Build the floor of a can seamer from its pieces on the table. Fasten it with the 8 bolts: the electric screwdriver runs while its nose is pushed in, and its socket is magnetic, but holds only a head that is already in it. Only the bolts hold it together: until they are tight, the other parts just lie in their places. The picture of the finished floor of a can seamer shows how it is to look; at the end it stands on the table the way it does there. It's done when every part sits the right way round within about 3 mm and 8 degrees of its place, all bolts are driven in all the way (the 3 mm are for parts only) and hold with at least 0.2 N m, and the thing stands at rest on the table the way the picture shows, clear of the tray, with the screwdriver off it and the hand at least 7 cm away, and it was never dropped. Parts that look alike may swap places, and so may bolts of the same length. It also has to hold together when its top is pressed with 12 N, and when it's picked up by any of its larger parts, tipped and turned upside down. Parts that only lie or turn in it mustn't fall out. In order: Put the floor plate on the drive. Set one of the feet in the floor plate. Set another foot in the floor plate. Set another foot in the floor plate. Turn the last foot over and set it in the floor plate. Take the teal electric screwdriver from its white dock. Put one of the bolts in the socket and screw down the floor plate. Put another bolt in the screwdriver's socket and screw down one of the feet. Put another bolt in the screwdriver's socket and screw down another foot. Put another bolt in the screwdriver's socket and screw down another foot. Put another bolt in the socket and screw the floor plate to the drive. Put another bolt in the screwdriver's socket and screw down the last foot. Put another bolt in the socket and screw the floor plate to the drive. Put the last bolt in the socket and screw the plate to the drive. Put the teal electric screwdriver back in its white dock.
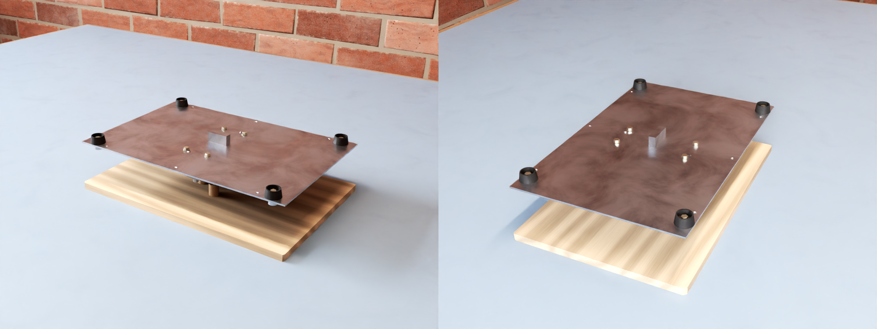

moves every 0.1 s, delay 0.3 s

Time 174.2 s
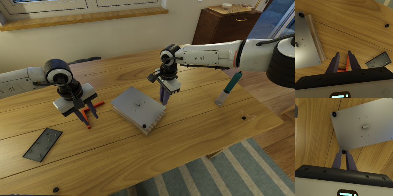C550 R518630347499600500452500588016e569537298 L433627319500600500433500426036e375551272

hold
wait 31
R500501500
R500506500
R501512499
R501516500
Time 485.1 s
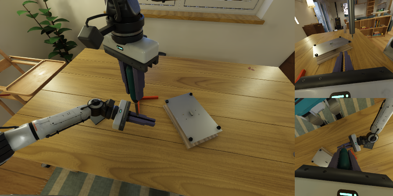C550 R486575312500600500423500564031e558505291 L506631317595529488487501401007e394586272

hold
hold
hold
hold
hold
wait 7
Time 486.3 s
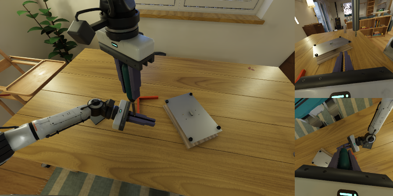C550 R485574312499600500424500565031e557505291 L505631317595529488487501401007e394586272

hold
hold
hold
hold
hold
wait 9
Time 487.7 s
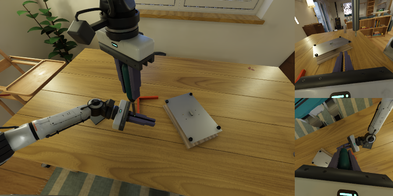C550 R485574312499600500424500565031e557505291 L505631317595529488487501401007e394586272

hold
hold
hold
hold
hold
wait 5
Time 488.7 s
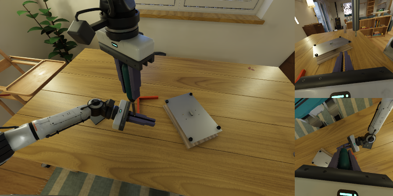C550 R485574312499600500424500565031e557505291 L505631317595529488487501401007e394586272

hold
hold
hold
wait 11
R502499499 L499500500500500501500
R510502498500501500500 L497501503500497503500
